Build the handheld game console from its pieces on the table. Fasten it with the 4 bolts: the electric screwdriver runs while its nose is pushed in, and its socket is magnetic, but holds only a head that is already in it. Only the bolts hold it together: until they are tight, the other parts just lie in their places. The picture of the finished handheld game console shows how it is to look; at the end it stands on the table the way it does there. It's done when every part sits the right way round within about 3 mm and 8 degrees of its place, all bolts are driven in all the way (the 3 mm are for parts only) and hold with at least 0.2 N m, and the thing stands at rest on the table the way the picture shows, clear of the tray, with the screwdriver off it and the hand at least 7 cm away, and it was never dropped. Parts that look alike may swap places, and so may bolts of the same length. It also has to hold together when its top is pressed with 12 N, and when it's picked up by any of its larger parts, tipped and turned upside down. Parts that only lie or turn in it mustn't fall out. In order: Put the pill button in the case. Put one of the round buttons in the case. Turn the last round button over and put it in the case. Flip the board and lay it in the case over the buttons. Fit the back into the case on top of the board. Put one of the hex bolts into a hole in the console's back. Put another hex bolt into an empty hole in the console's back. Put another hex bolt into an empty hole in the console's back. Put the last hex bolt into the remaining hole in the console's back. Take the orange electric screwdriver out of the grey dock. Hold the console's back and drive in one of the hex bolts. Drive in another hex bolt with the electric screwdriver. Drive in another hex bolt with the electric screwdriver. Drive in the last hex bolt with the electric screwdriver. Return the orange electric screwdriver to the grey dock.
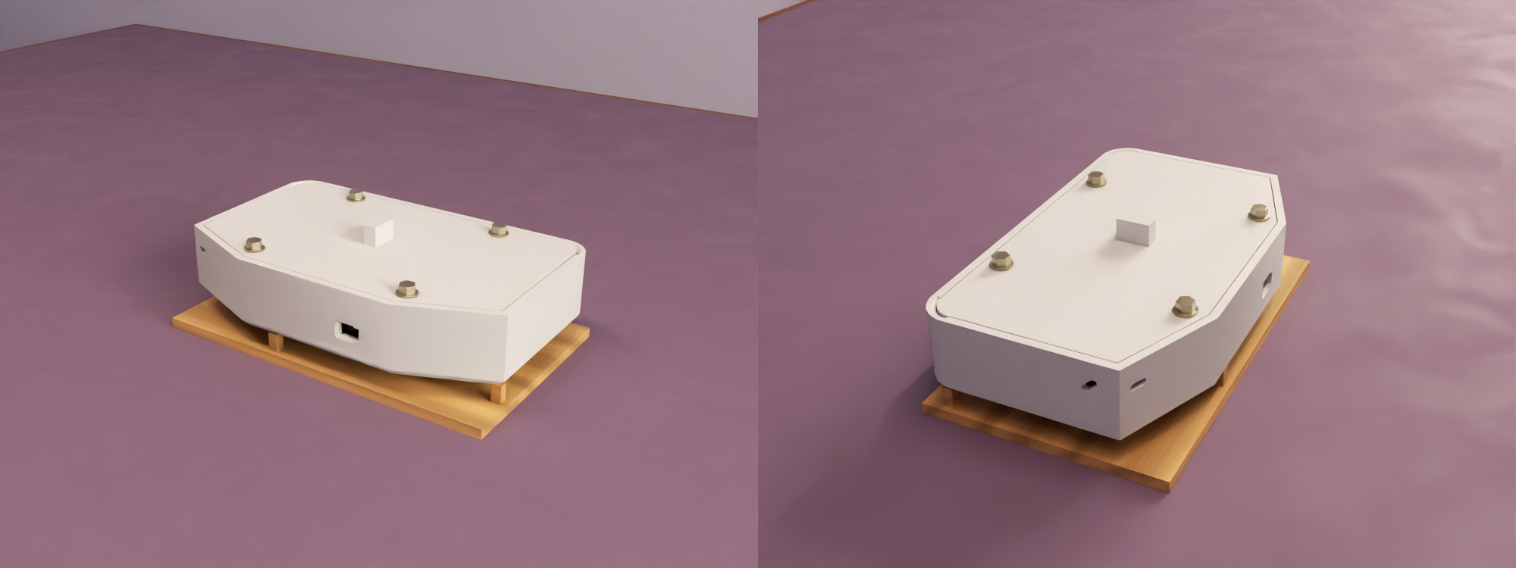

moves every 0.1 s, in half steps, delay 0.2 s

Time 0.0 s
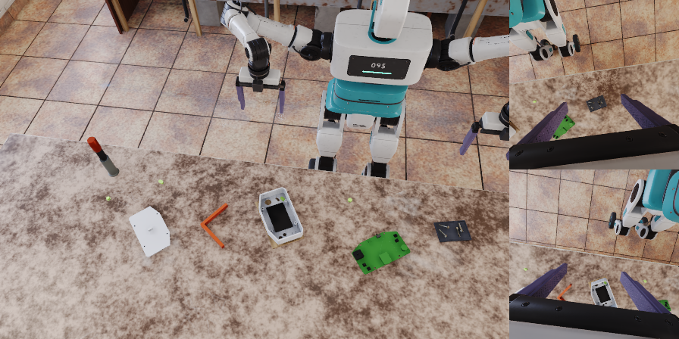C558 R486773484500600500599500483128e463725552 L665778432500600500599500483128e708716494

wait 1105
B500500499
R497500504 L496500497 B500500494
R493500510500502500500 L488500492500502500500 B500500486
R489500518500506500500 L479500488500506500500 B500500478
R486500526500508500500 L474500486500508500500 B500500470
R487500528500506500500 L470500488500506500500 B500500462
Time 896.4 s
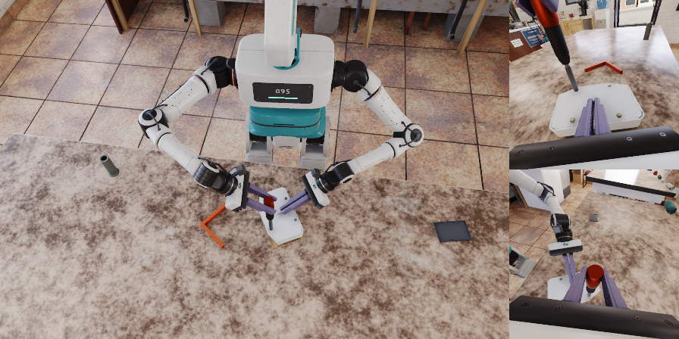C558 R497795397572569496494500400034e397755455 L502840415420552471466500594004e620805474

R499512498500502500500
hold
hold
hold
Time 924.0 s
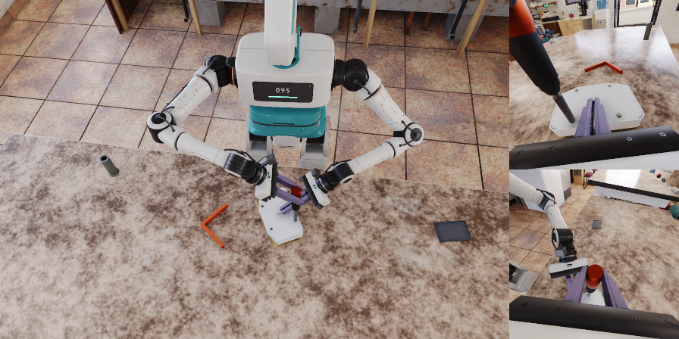C558 R519795406572569496494500400034e406752449 L502840415420552471466500594004e620804474

hold
hold
R500514500
hold
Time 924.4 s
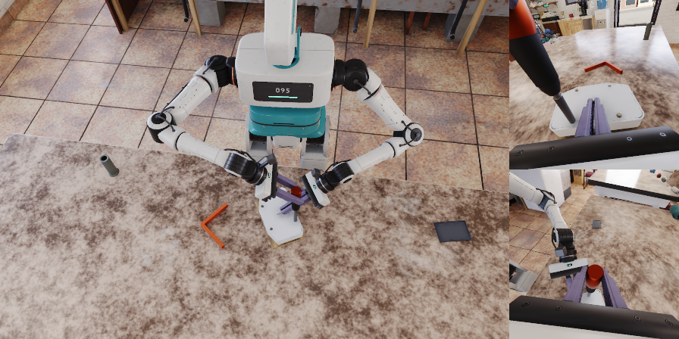C558 R519795406572569496494500400034e406752449 L502840415420552471466500594004e620804474

hold
hold
R497512499
hold
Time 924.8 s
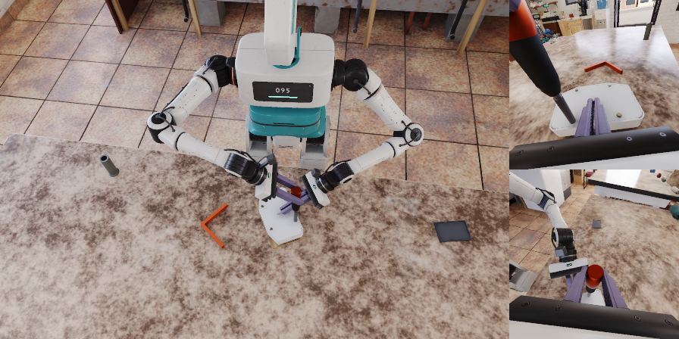C558 R519795406572569496494500400034e406752449 L502840415420552471466500594004e620804474

R500514500
hold
hold
hold
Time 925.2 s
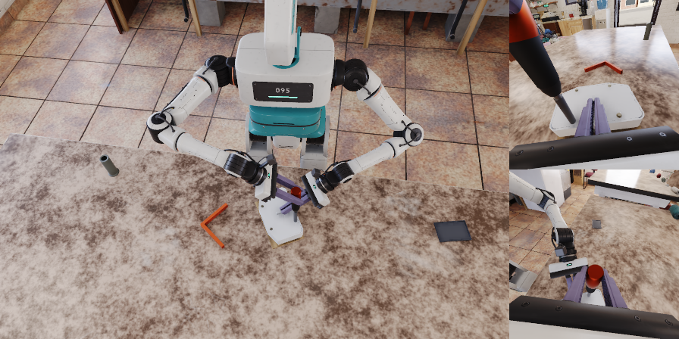C558 R519795406572569496494500400034e406752449 L502840415420552471466500594004e620804474

hold
R500514500
hold
R497512499
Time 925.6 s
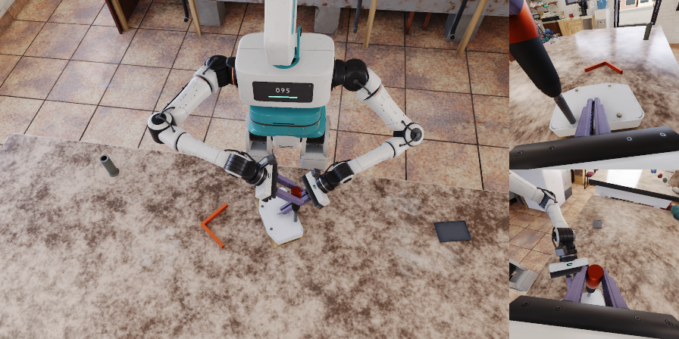C558 R519796406572569496495500400034e406752448 L502840415420552471466500594004e620804474

hold
hold
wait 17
R499504498
R499478498
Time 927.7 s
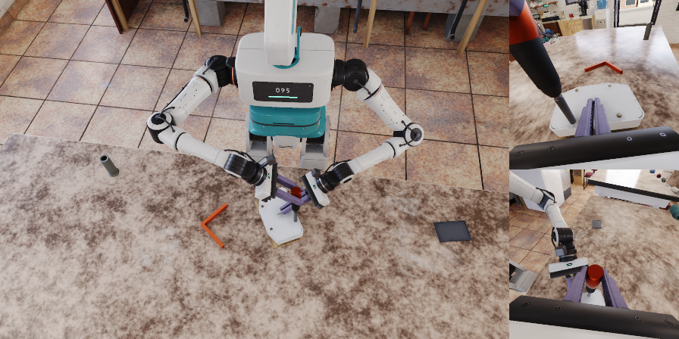C558 R519796406572569496494500400034e406752449 L502840415420552471466500594004e620804474

R499460498
R500464500
hold
hold
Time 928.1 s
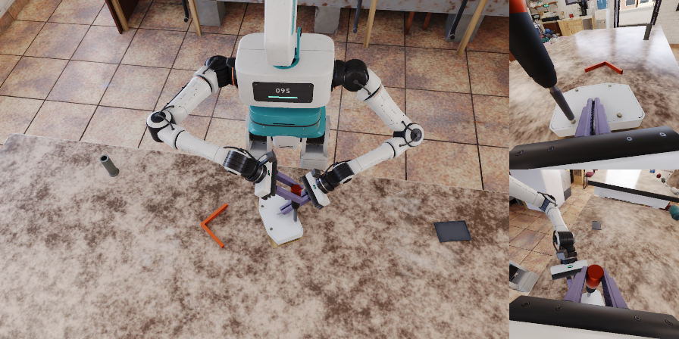C558 R519790406572569496494500400034e406749448 L502840415420552471466500594004e620804474

hold
hold
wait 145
R499494498 L503508501
R499484498 L508502503
